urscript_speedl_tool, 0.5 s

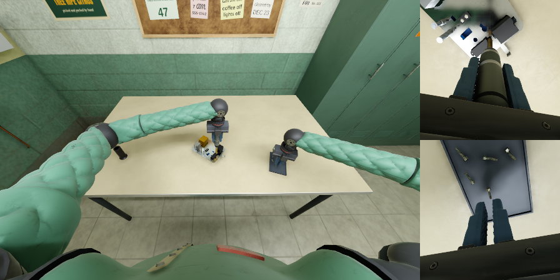R 392 688 447, -1 100 -1, 94 0 -35, 9. L 38 584 536, 0 100 0, 100 0 1, 30. Base. Head -1 47. Camera 734, 0 74 67, 100 0 0

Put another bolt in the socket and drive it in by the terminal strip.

speedl(in_tool([0.000, 0.000, 0.000, 0.00, 0.00, 0.00]), a=5) # right
rq_move(233) # right
speedl(in_tool([0.000, 0.000, 0.004, 0.00, 0.00, 0.00]), a=5) # left
rq_move(254) # left
set_base([0.000, 0.000, 0.000])
set_head([0.00, 0.00])
